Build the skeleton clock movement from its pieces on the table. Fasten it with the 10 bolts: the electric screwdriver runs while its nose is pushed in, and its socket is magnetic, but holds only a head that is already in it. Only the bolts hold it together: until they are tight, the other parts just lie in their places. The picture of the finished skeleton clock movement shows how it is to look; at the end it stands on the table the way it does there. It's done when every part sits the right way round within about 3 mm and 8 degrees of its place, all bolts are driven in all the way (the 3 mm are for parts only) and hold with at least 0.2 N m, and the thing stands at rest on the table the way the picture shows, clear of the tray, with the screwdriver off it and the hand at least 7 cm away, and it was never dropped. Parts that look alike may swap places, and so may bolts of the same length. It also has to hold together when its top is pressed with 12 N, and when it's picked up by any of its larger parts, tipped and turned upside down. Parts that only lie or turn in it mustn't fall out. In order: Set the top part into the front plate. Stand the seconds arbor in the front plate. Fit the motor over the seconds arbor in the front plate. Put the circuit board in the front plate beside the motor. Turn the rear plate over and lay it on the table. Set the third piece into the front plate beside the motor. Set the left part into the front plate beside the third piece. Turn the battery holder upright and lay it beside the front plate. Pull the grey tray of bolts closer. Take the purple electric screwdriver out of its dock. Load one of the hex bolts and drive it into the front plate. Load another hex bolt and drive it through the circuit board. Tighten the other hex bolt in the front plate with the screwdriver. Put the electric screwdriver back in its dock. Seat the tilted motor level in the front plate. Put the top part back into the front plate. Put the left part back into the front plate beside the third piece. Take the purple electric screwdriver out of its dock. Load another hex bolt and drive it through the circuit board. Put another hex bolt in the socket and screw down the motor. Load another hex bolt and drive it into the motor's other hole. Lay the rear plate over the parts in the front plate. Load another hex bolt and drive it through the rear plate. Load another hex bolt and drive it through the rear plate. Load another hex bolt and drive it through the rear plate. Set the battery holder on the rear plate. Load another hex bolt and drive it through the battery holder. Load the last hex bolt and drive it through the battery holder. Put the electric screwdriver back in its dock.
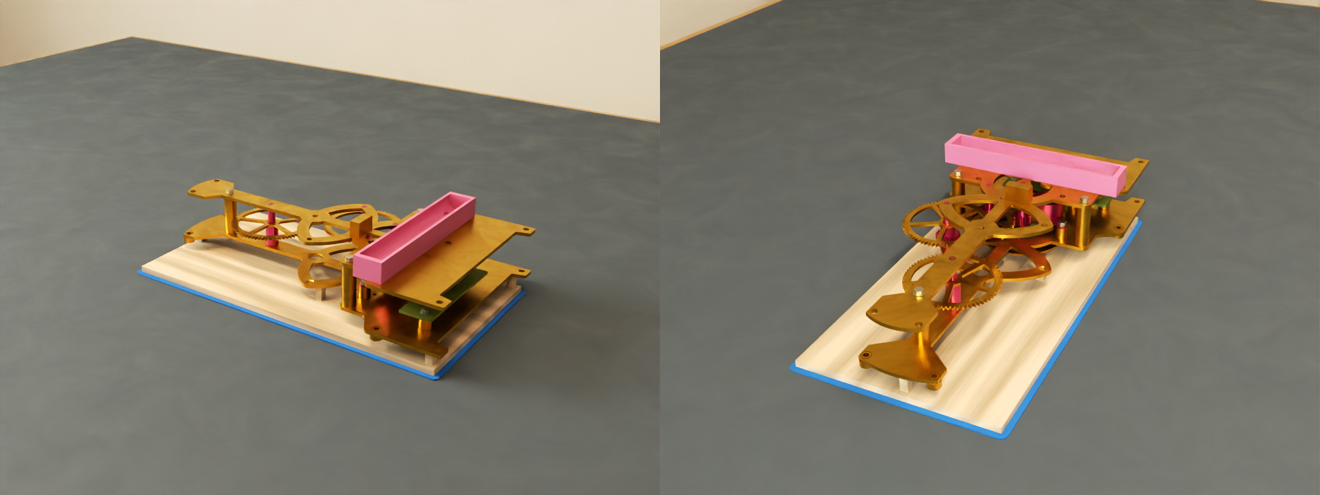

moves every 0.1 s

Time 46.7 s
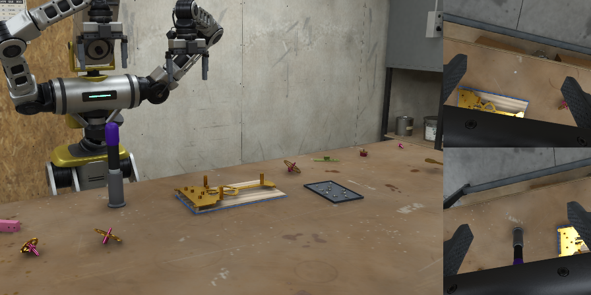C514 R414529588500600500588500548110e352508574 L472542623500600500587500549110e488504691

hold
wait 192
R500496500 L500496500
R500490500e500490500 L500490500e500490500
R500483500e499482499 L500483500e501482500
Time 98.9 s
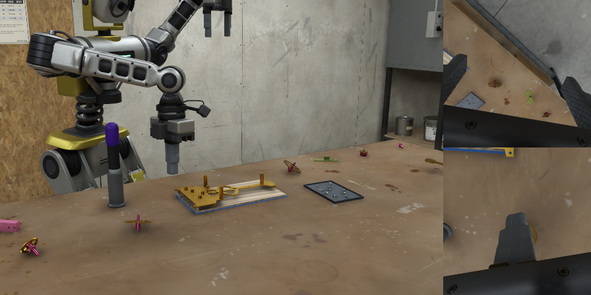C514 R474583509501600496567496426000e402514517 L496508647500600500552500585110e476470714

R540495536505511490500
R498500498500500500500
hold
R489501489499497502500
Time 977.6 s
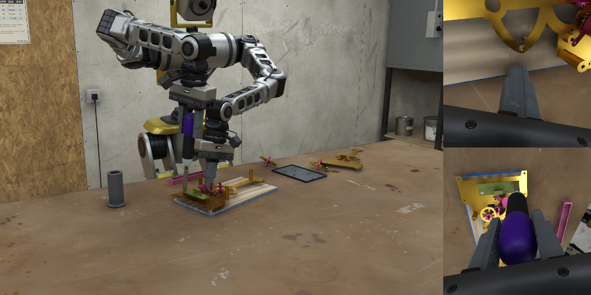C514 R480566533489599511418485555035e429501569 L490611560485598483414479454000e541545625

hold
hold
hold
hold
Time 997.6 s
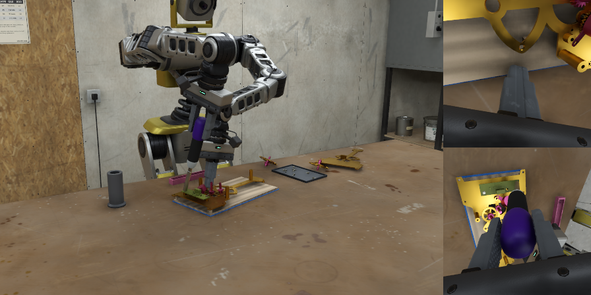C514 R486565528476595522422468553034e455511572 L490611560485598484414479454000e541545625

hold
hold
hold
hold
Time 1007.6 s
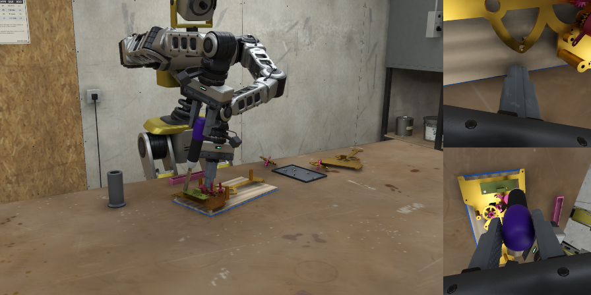C514 R486562527476595521422468553034e458512574 L490611560485598484414479454000e541545625

hold
hold
hold
hold
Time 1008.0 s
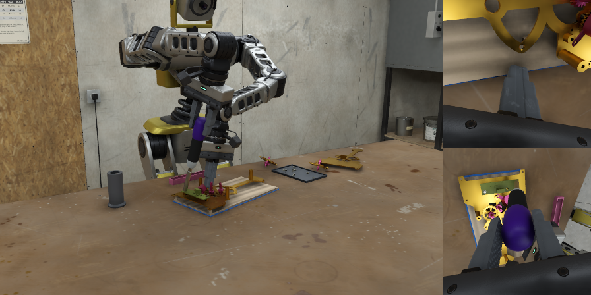C514 R486562527476595521422468553034e458512574 L490611560485598484414479454000e541545625

hold
hold
hold
hold
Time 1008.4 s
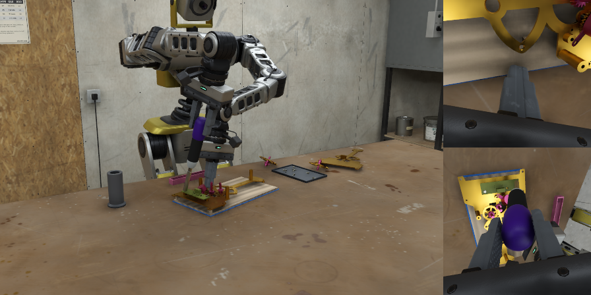C514 R486562527476595521422468553034e458512574 L490611560485598484414479454000e541545625

hold
hold
hold
hold
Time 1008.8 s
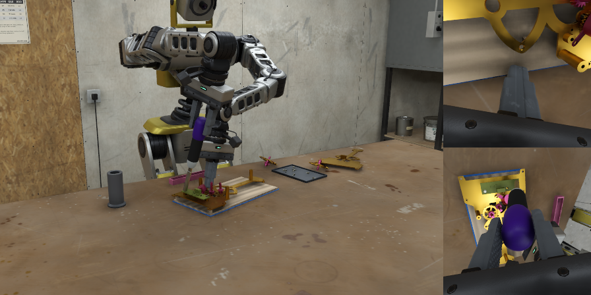C514 R486562527476595521422468553034e458512574 L490611560485598484414479454000e541545625

hold
hold
hold
hold
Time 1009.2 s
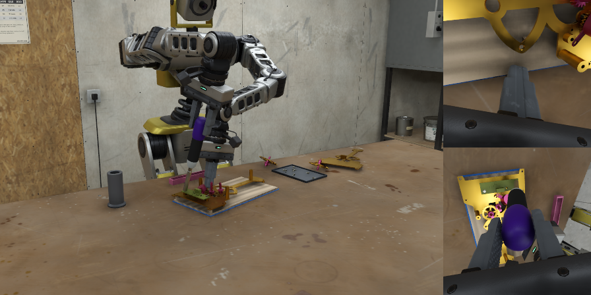C514 R486562527476595522422468553033e458512574 L490611560485598484414479454000e541545625

hold
hold
hold
R500503498500499501505
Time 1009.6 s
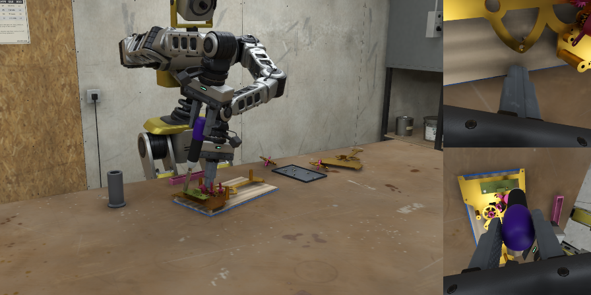C514 R486562527476595522422468553034e458512574 L490611560485598484414479454000e541545625

hold
hold
hold
R500503498
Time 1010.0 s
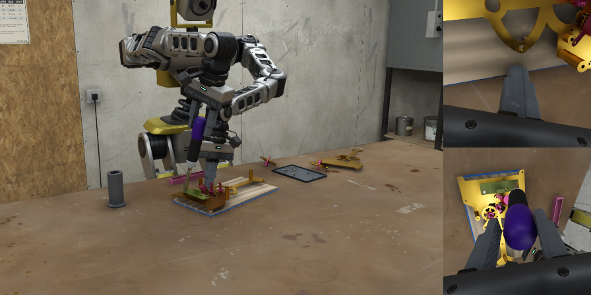C514 R486562527475594521421467553039e458512574 L490611560485598484414479454000e541545625

R499508499
R499512501
R499514502
R499514502
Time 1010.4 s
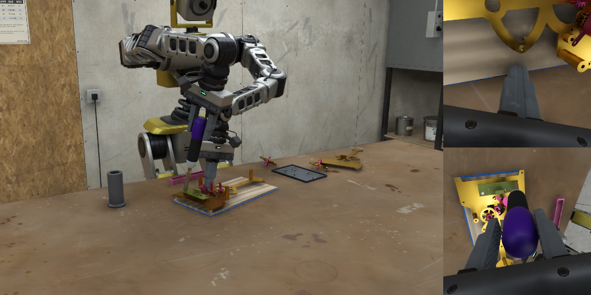C514 R486566528475594521422467553039e454511572 L490611560485598484414479454000e541545625

R498513502
R498512502
R499511501
R500509500
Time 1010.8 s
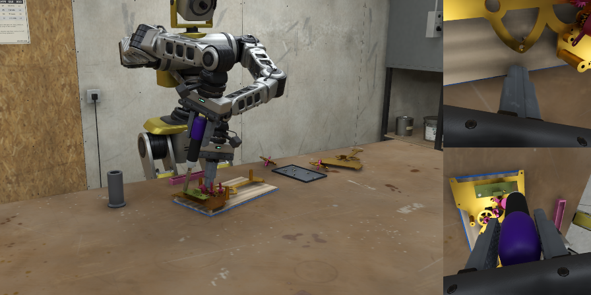C514 R485570530475594521421467553039e450511570 L490611560485598484414479454000e541545625

hold
hold
hold
R500502498501500500461
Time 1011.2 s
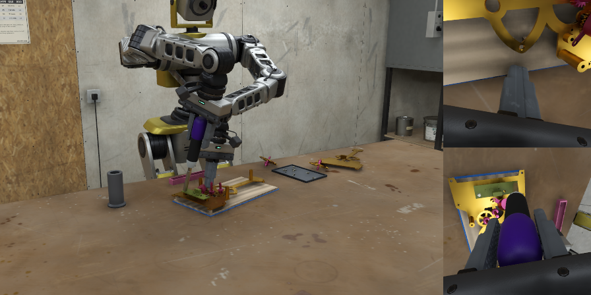C514 R485571530475595521422467553039e449511570 L490611560485598484414479454000e541545625

hold
hold
hold
R500502499501500501500
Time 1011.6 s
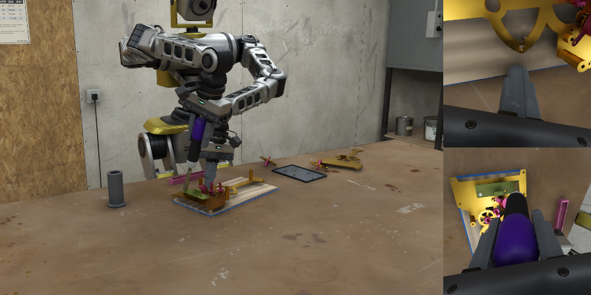C514 R485571530477595520421469553034e448510570 L490611560485598483414479454000e541545625

hold
hold
hold
R500502498
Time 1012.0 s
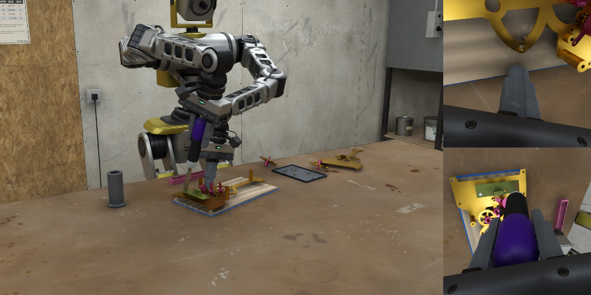C514 R485571530476595521421468553034e449511570 L490611560485598484414479454000e541545625

hold
hold
hold
hold
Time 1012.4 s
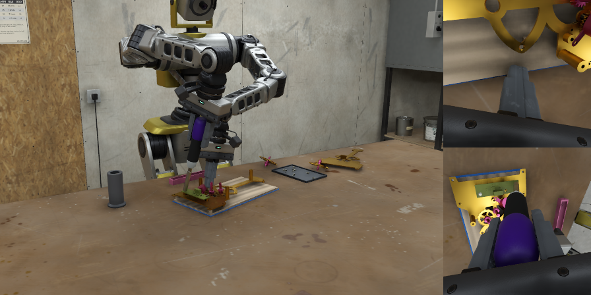C514 R485571530477595521421469553034e448511570 L490611560485598484414479454000e541545625

hold
hold
hold
hold
